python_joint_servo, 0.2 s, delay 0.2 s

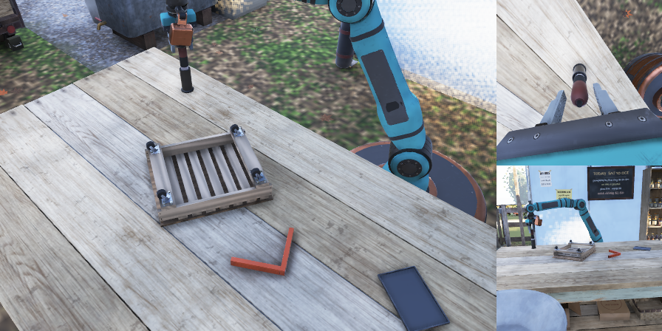R joints 63 23 72 0 84 -126, 431 -744 173, 0 -1 -100, -88 47 0, 52. Base. Camera 1260 389 889, -52 -52 -68, -69 72 -1
arm.servo_j([1.108, 0.403, 1.264, -0.003, 1.462, -2.194])
arm.gripper.move(0.052)
base.move(0.000, 0.000, 0.000)

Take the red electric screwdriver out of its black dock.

arm.servo_j([1.108, 0.404, 1.305, -0.003, 1.419, -2.194])
